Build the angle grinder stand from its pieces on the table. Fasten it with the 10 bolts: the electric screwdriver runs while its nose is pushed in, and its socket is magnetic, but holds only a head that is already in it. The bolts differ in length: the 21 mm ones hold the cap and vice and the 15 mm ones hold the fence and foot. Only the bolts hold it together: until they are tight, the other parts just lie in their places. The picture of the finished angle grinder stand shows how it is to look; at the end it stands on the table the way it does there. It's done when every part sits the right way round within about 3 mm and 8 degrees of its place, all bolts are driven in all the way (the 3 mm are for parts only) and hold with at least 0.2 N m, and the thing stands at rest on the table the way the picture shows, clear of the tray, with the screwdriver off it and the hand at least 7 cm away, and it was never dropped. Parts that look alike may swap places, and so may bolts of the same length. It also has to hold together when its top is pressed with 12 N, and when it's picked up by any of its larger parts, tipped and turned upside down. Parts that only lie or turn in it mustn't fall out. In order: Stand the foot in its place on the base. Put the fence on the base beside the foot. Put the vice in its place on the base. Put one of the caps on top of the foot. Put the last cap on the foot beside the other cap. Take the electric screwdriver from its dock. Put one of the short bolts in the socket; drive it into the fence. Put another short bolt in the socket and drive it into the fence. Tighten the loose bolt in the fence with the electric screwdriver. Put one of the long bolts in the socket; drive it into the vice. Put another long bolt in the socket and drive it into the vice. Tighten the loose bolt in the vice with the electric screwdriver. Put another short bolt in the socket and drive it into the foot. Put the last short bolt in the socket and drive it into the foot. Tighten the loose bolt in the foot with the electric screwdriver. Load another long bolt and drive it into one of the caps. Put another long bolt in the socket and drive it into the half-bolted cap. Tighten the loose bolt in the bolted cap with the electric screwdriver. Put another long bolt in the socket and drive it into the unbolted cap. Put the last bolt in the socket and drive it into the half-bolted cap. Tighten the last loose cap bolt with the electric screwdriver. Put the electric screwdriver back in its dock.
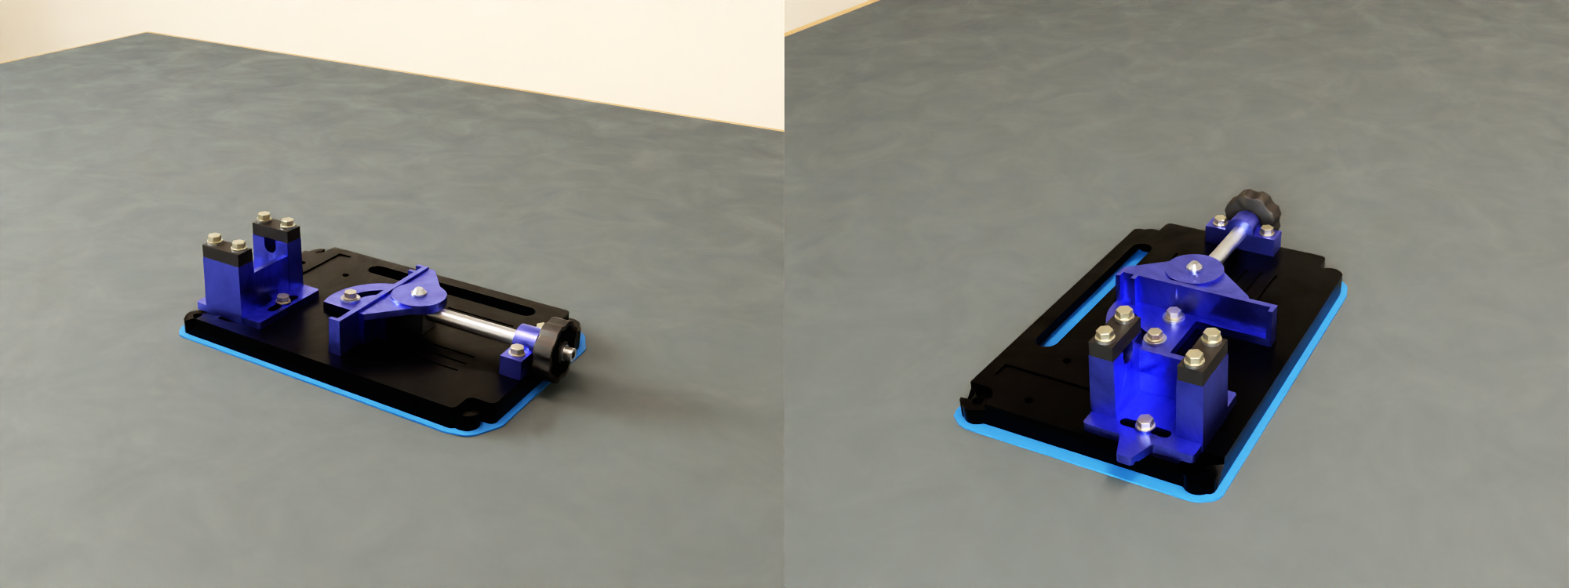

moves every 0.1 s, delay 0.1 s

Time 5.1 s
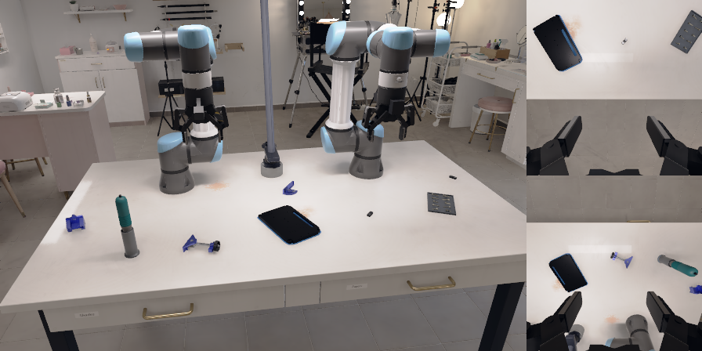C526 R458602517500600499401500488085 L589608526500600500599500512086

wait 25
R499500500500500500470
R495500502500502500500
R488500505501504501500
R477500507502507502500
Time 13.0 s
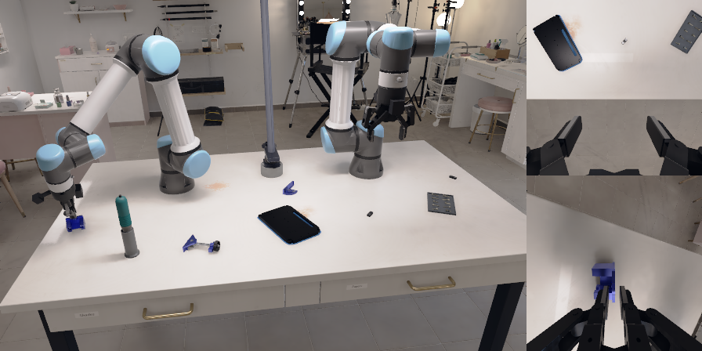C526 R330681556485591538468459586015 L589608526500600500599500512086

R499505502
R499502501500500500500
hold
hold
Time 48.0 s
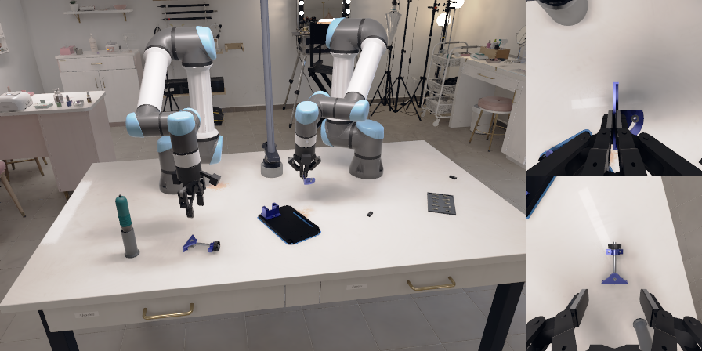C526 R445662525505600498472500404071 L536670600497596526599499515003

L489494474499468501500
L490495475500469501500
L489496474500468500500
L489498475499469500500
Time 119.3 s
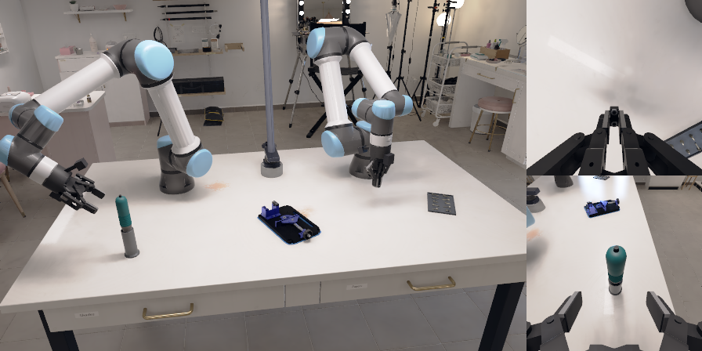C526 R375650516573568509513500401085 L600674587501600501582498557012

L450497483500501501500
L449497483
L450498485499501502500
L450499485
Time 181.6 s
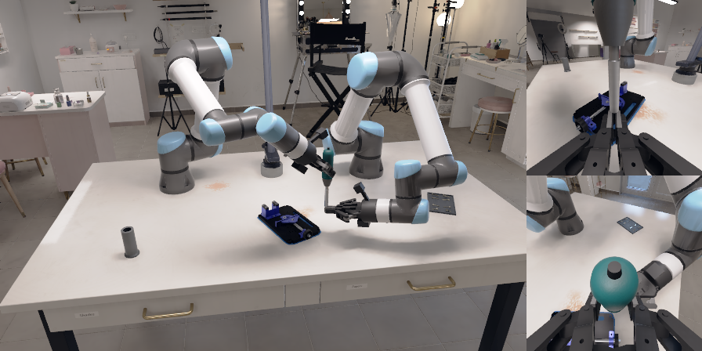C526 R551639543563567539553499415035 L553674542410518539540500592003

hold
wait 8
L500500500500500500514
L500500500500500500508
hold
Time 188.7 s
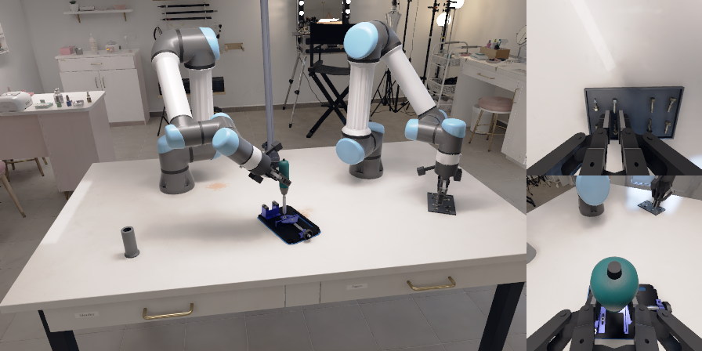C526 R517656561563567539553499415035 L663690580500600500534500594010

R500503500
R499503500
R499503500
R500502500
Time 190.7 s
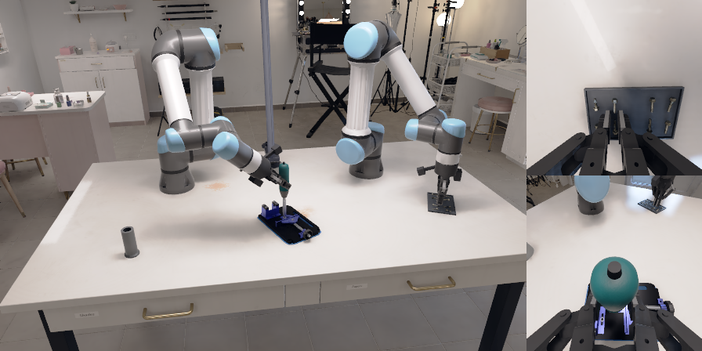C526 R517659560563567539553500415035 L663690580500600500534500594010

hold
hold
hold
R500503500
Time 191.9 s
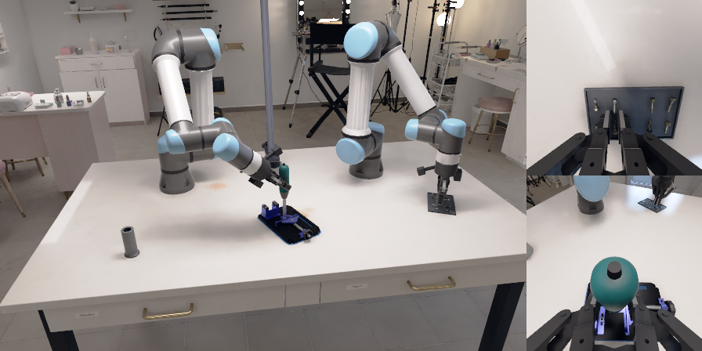C526 R517660560563567539553500415035 L663690580500600500534500594010

hold
hold
R500503500
R500504500
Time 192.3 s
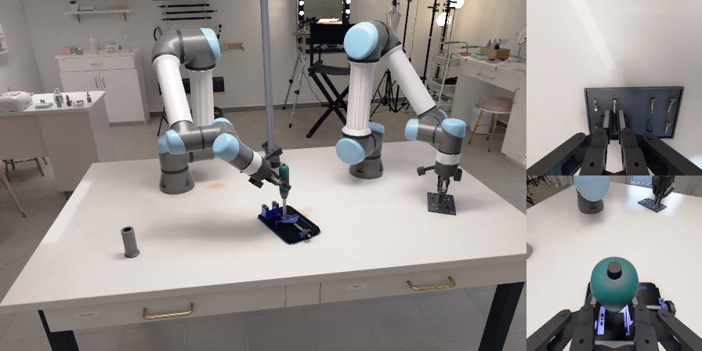C526 R517660560563567539553500415035 L663690580500600500534500594010

hold
hold
hold
hold
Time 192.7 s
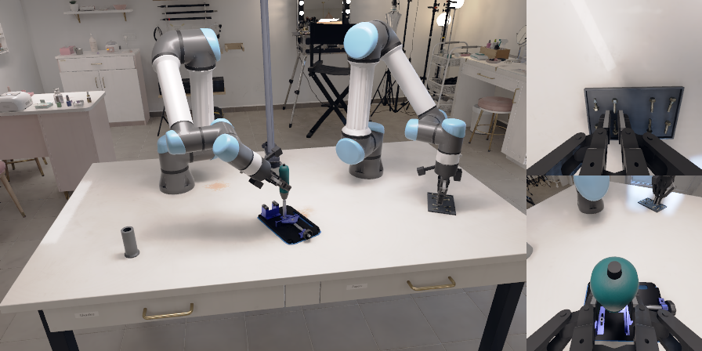C526 R517660560563567539553500415035 L663690580500600500534500594010

R500504500
hold
hold
hold
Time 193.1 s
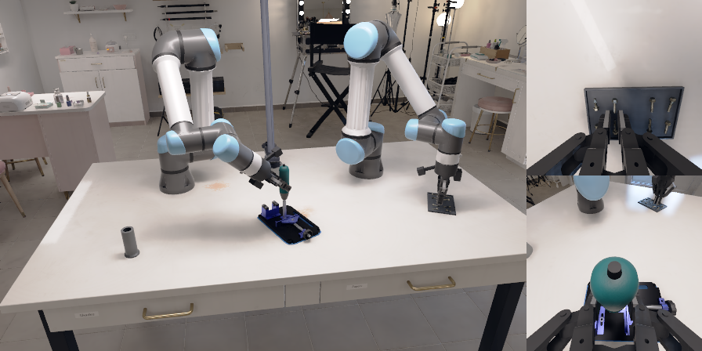C526 R517661560563567539553500415035 L663690580500600500534500594010

hold
R499504501
hold
hold
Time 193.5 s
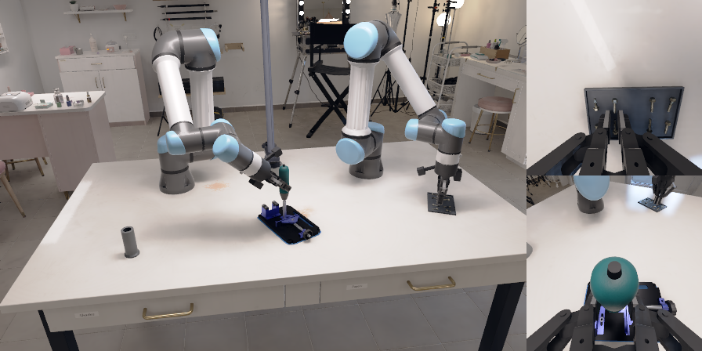C526 R517661561563567540554499416035 L663690580500600500534500594010

R500503500
hold
hold
hold
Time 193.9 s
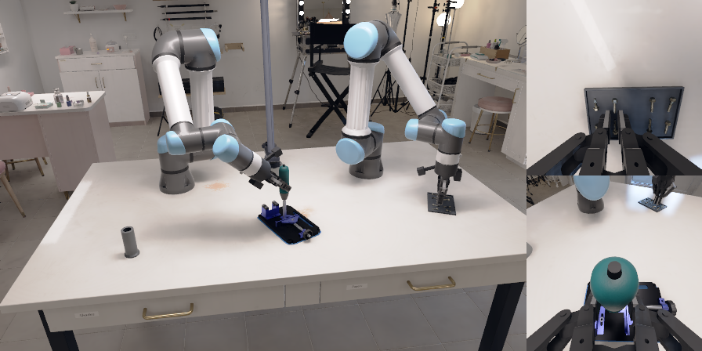C526 R517661560563567539553500415035 L663690580500600500534500594010

hold
R499501500
R499497500
R499492500
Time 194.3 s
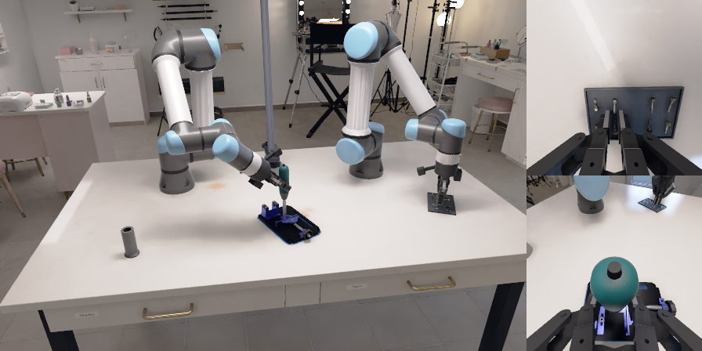C526 R517660560563567539553500415035 L663690580500600500534500594010

R500484499
R501479496
R505484490
R507494488
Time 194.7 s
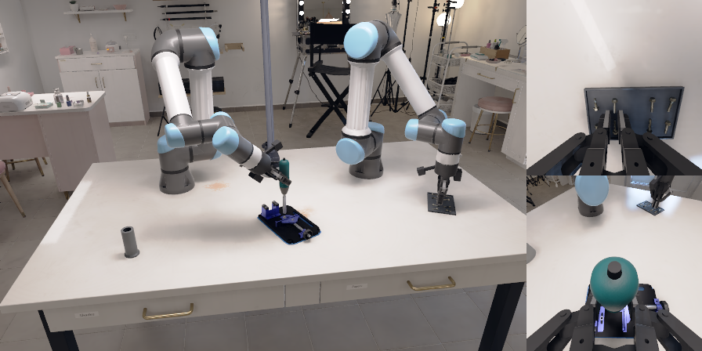C526 R518653558563567539553499415035 L663690580500600500534500594010

R506504490
R503509494
R501509498
R500506500
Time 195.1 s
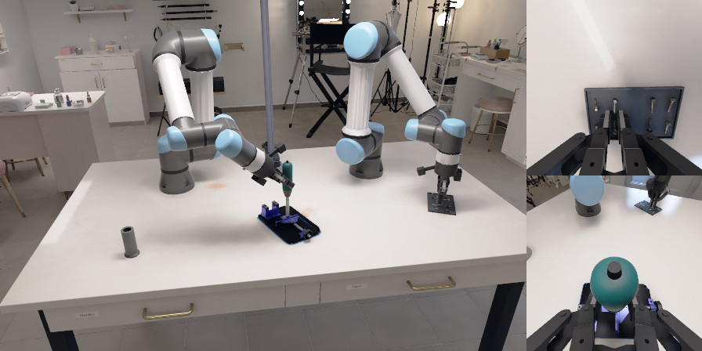C526 R519656556563567539553500415035 L663690580500600500534500594010

hold
hold
hold
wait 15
R500501499
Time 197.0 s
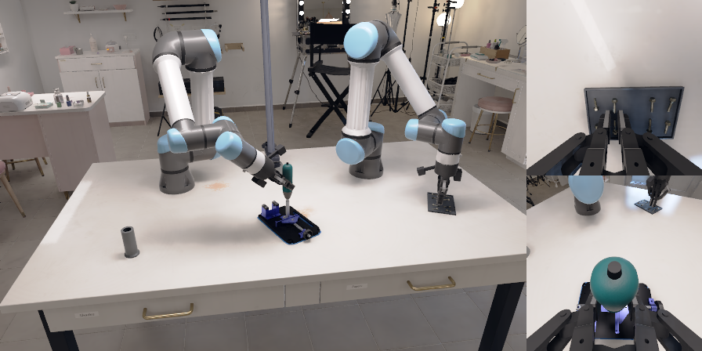C526 R519657556563567539553500415035 L663690580500600500534500594010

R500503499
R500504499
R500504499
R500504500
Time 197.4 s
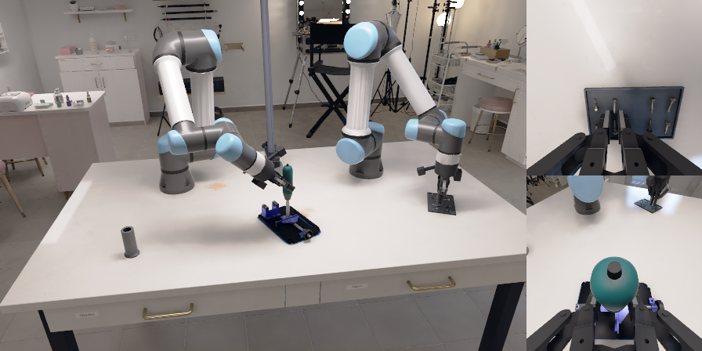C526 R519659555563567539553500415035 L663690580500600500534500594010

R500504500
R500504500
hold
hold
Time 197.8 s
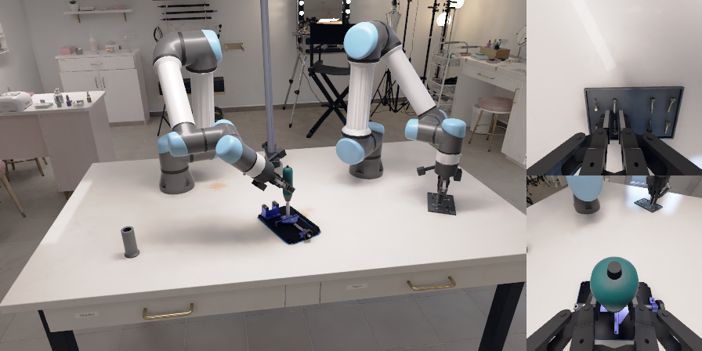C526 R519660555563567539553500415035 L663690580500600500534500594010

R500503501
hold
R500503500
R500502500
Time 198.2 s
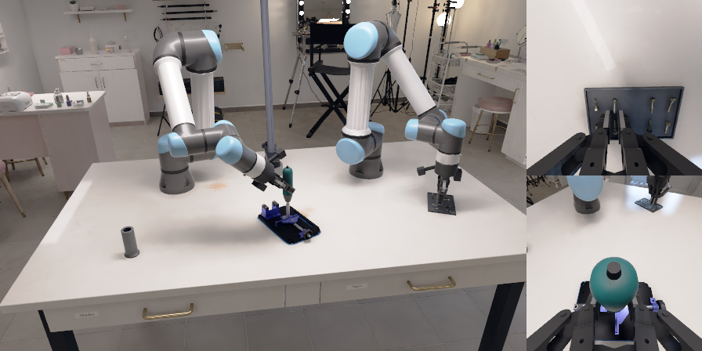C526 R520660555563567539553500415035 L663690580500600500534500594010

R500503500
R499503500
hold
R500503500
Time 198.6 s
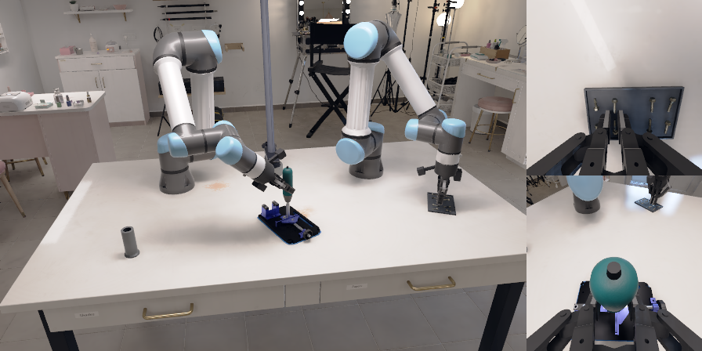C526 R519660555563567540553500415035 L663690580500600500534500594010

R500503500
hold
R499503500
hold
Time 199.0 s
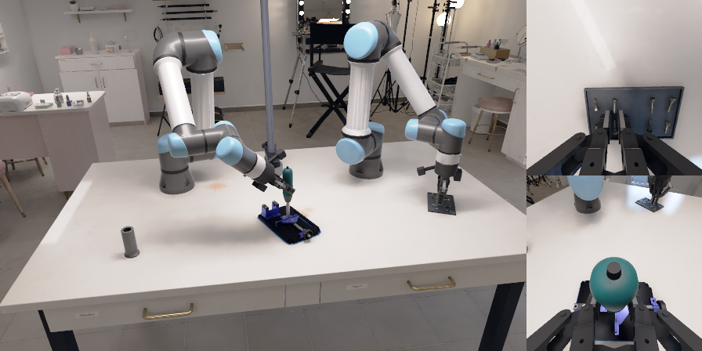C526 R520661555563567540553500415035 L663690580500600500534500594010

R500503500
hold
hold
hold
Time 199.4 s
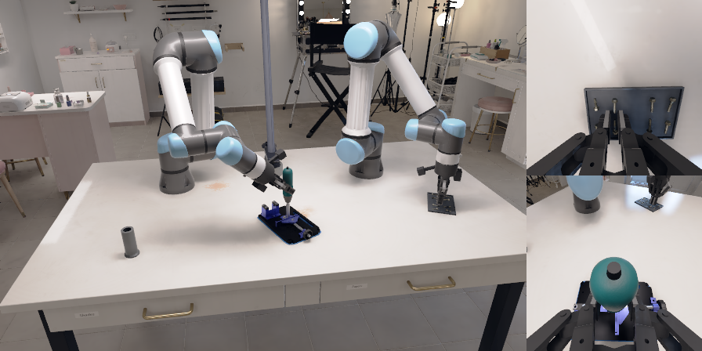C526 R520661555563567540553500415035 L663690580500600500534500594010

hold
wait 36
L499501500500499500500
L498502501
L498503502500498500500
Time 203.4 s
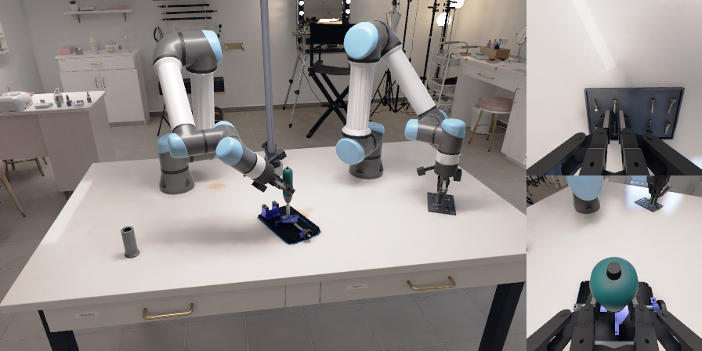C526 R520661555563567540553500415035 L663690580500600500533500594010

L497503502500497500500
L497504501
L498504501500499500500
L500504501500499500500
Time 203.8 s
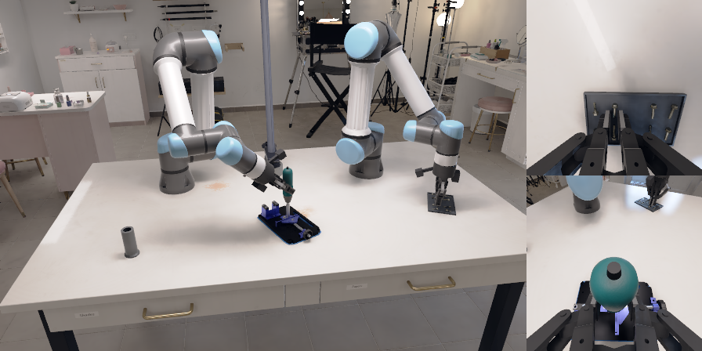C526 R520661555563567540553500415035 L662692581500600500531500595010

L500504500
L500504500
L499504500
L500503500
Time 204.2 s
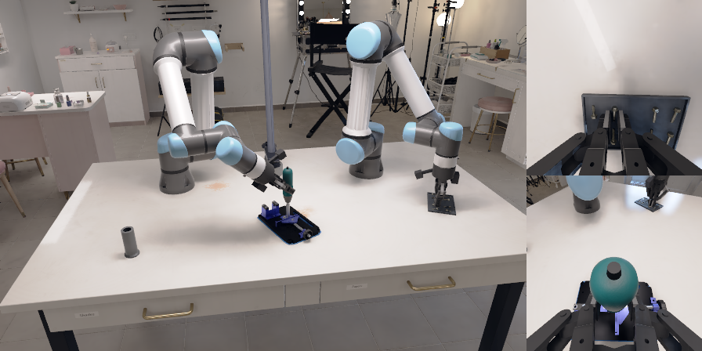C526 R520661555563567540553500415035 L662693581500600500530500595010

L500503500
hold
R500499500500500500500 L500500500
hold
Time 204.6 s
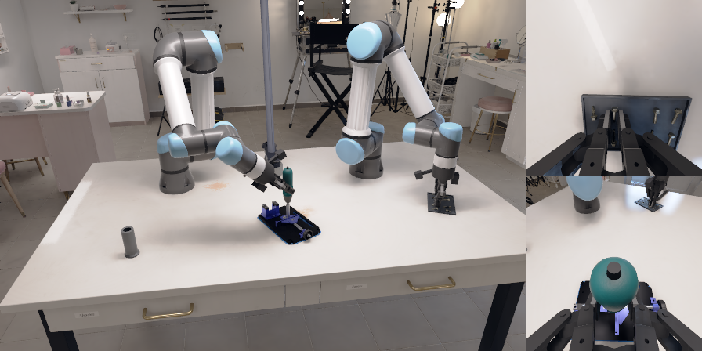C526 R520660555563567540553500415035 L662693581500600500530500595010

hold
hold
hold
hold
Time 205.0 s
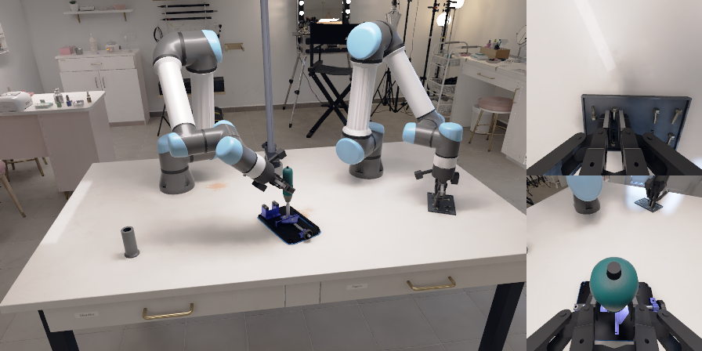C526 R520660555563567540553500415035 L662693581500600500530500595010

L500500500500500500490
hold
hold
hold
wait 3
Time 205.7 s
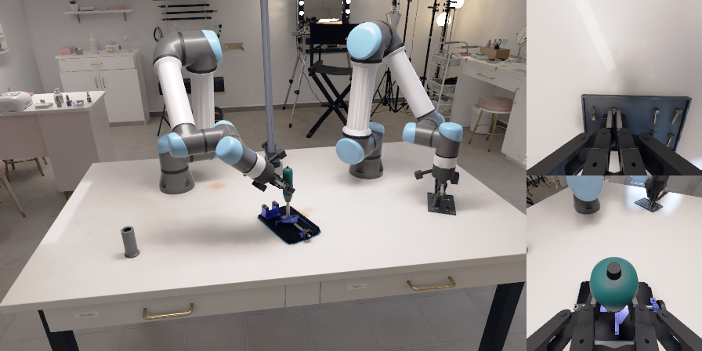C526 R520660555563567540553500415035 L662693581500600500530500595003

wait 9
L500497500
L500492500
L495486498501500502500
L488483496502500505500
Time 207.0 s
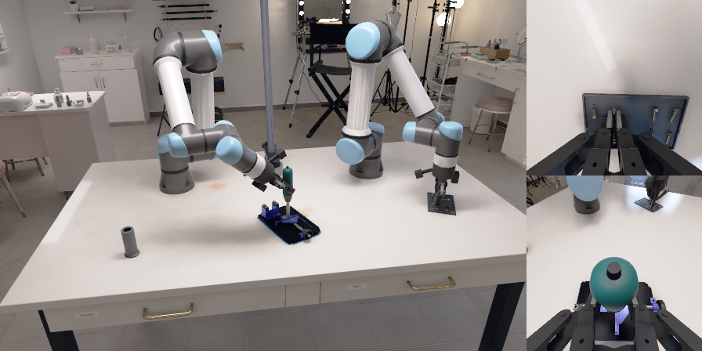C526 R520660555563567540553500415035 L661691581500600500530500595003

L478484492504501508500
L469487488505501512500
L459491485506501516500
L454494483507501518500
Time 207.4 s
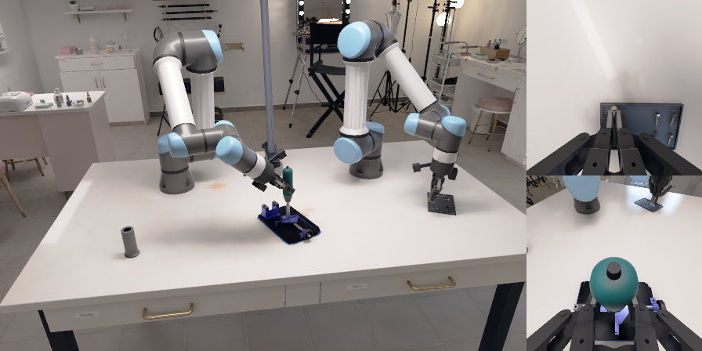C526 R520660555563567540553500415035 L651685576487599506531499595003

L451495482508501519500
L450494483508501520500
R500500500 L450495483507500520500
R499497500 L449495482507500520500
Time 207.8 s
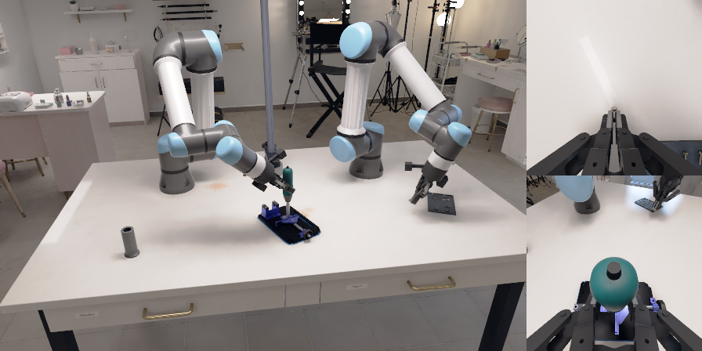C526 R520660555563567540553500415035 L632683569464592515533498594003

R499490500 L449495482508501520500
R500482500 L451494482508501519500
R503474498 L450494482508500520500
R506471495 L451495482507500520500
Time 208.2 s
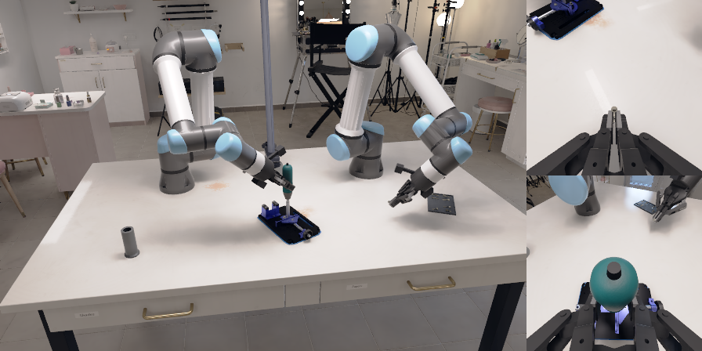C526 R520655555563567539553500415035 L609680559439575526536497593003

R514469490 L450495482507500520500
R522471485 L450494482508500520500
R528472480 L450494482508500519500
R531472478 L451495483508501519500
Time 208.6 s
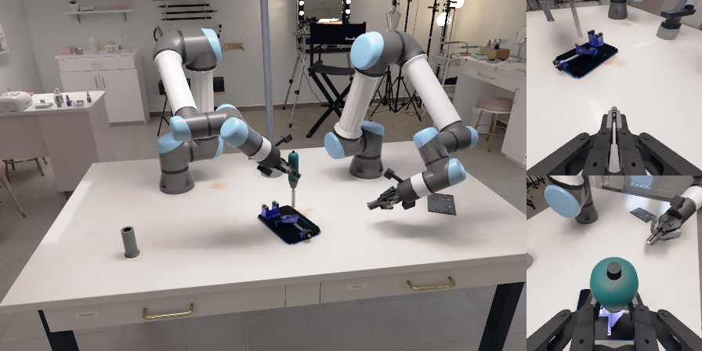C526 R526644552563567539553500415035 L590678552423555532537498593003

R532473478 L452495483508501520500
R531475480 L454495483508500520500
R527481484 L456496487507499517500
R522490491 L460497491505499514500
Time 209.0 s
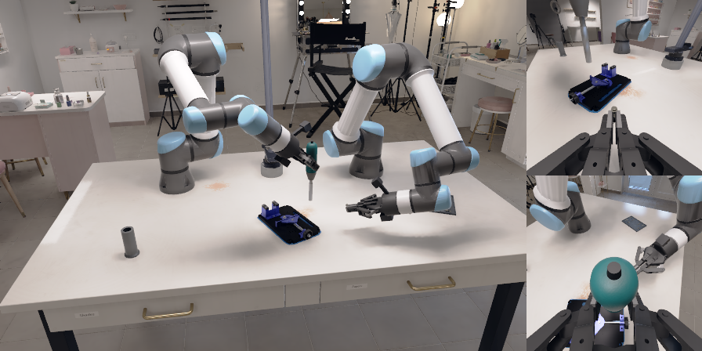C526 R539632543562567540553501415035 L569675544412529538540499592003

R516499497 L469499496504500510500
R512505502 L477501501503500506500
R509507504 L485502503
R507506504 L492501502
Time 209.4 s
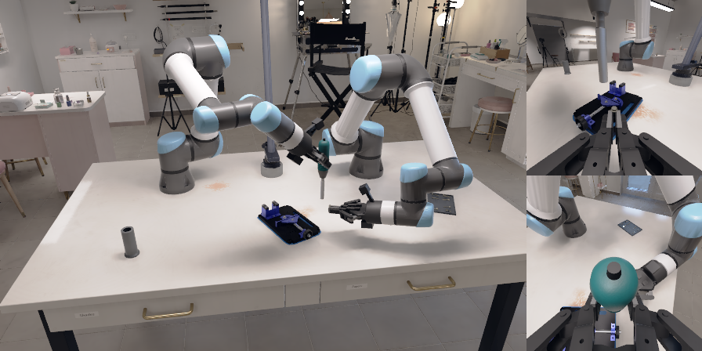C526 R548632542563567540553500415035 L555674542409513540540500592003

R505505503 L496500501
R503503502
hold
hold
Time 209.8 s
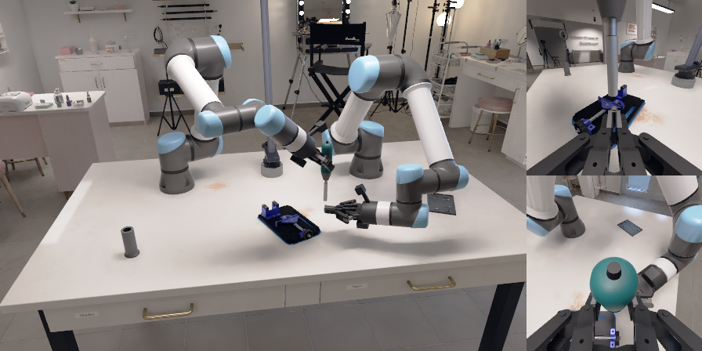C526 R550634543563567540553500415035 L553674542409513540540500592003

R500499500
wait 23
R500501500
R501504499
R501507499
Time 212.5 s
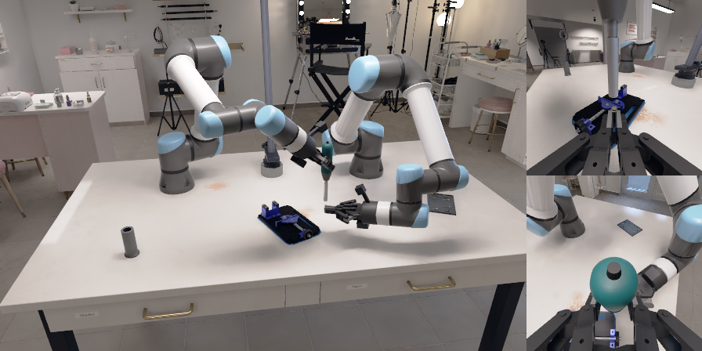C526 R550635543563567540553500415035 L553674542409513539540500592003

R501508500
R501507500
R500506500
R499504500
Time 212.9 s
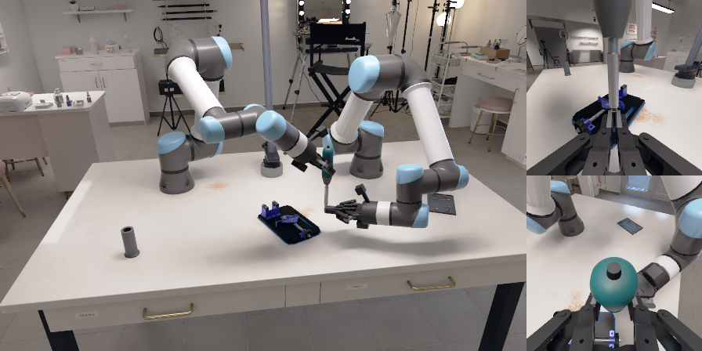C526 R551638543563567540553500415035 L553674542409513539540500592003

R499504500
R500504500
R501505500
R501505501
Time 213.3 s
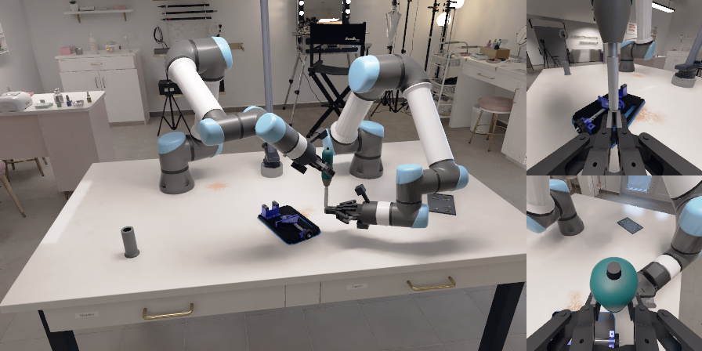C526 R550639543563566540553500415035 L553675542409514539540500592003

R500506501
hold
R500504500
R500501500
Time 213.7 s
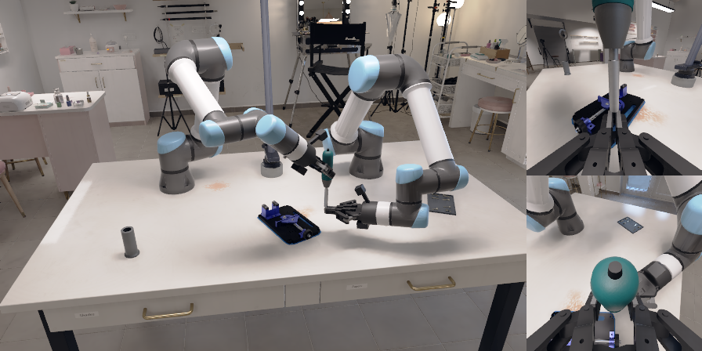C526 R550640543563566540553500415035 L553675542409514540540500592003

R500500500
R500499500
R500499500
hold
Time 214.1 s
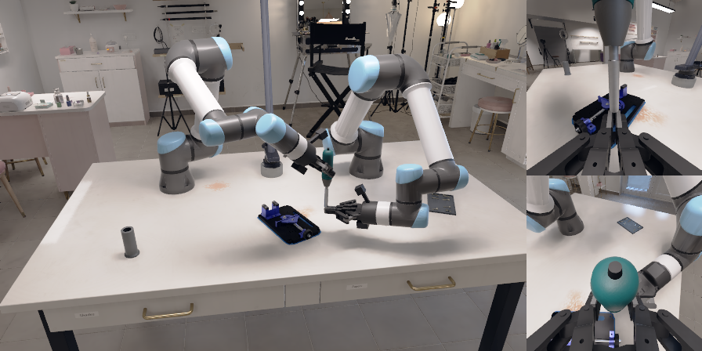C526 R551639543563567540553500415035 L553675542409513539540500592003

R499500500
hold
hold
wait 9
R500500500 L501500500500500501514
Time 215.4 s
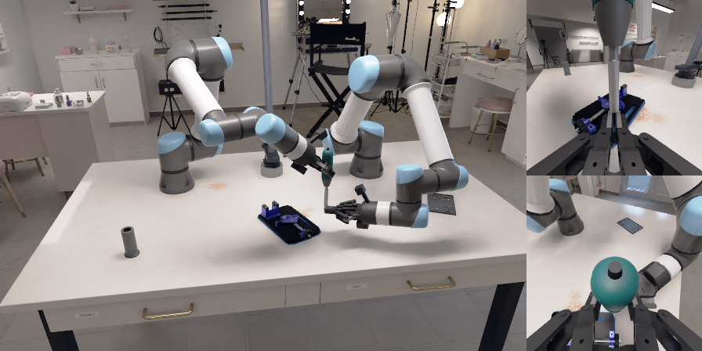C526 R550639543564566540553500415035 L553675542409513539540500592003

L501500500500500501508
hold
hold
hold
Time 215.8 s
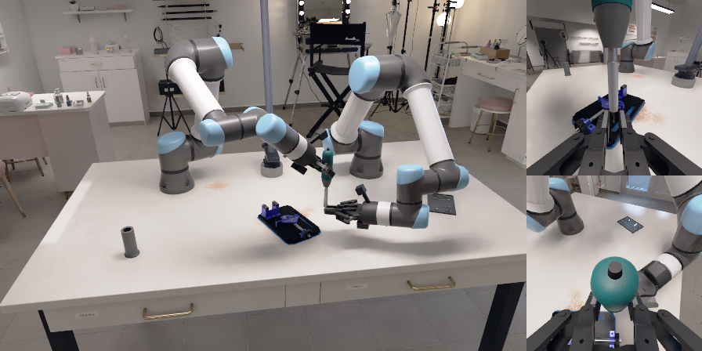C526 R550640543563567540553500415035 L553675542409513539540500592015

hold
L500499500
L502499499
L505499497
L509498495
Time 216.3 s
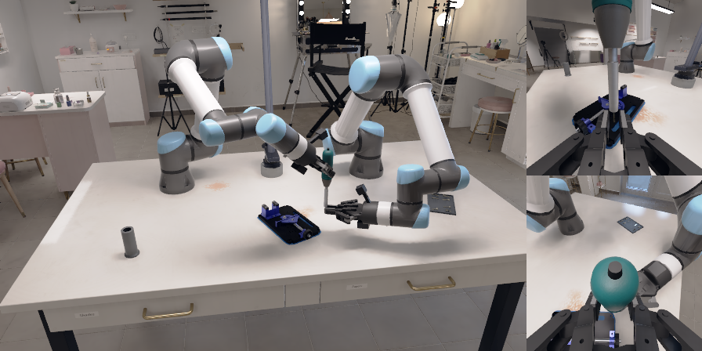C526 R550640543563567540553500415035 L554674542409513539540500592014

R498500499 L514496495499501500496
R495501497 L519495496496504501500
R487504493 L525495500493509503500
R477508488 L529498506489514505500
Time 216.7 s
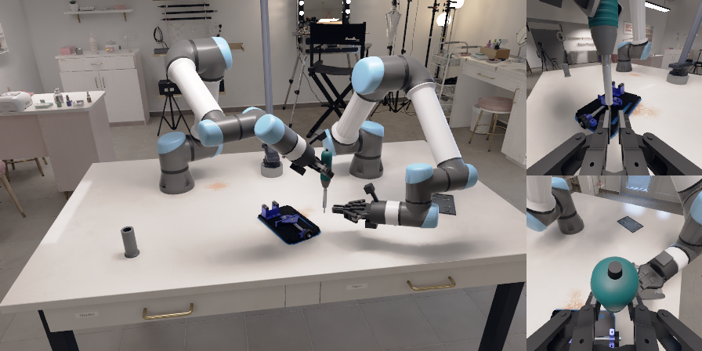C526 R549640542563567540553500415035 L561673540411514543543504590010

R472512486 L532501511486519507500
R472514488 L536503514483522508500
R479516492 L538505514482524508500
R488518496 L538506514481525508500
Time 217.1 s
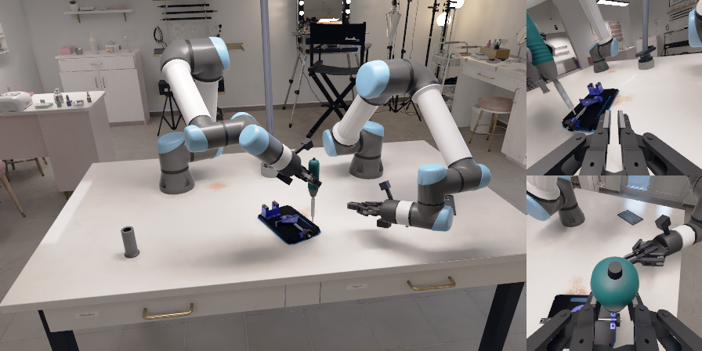C526 R537647536563566539553500415035 L578673547426519565567531567010

R496516499 L538506514481525508500
R499511499 L539505514481525507500
R500506500 L538505514481524507500
L538505513481524508500
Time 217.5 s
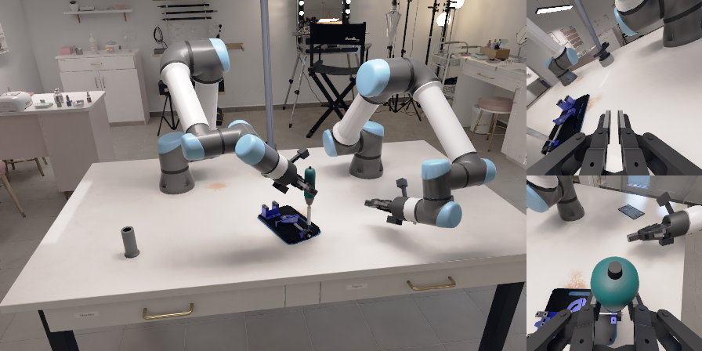C526 R536652535563567540553500415035 L592675552446532578579551534010

L539506513481525507500
L539505513481525507500
L539505513480525507500
L538505513480525507500
